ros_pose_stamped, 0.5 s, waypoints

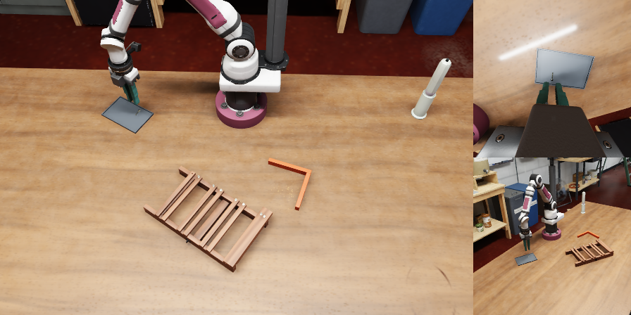R 33 -344 74, 0 0 -100, -45 -89 1, 13. Camera 903 62 1084, -55 -5 -84, -6 100 -3
pose: {position: {x: 0.0329, y: -0.3443, z: 0.0737}, orientation: {x: 0.973, y: -0.231, z: -0.001, w: 0.002}}
gripper: {position: 0.0131}

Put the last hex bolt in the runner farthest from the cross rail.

pose: {position: {x: 0.0239, y: -0.3399, z: 0.0152}, orientation: {x: 0.973, y: -0.232, z: -0.001, w: 0.001}}
